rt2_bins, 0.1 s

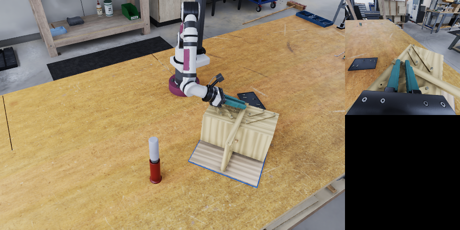R 430 8 183, 43 82 -38, 88 -47 -2, 13. Camera 1007 -669 880, -64 38 -67, 50 86 1

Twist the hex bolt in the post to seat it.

0 128 128 130 128 127 129 188
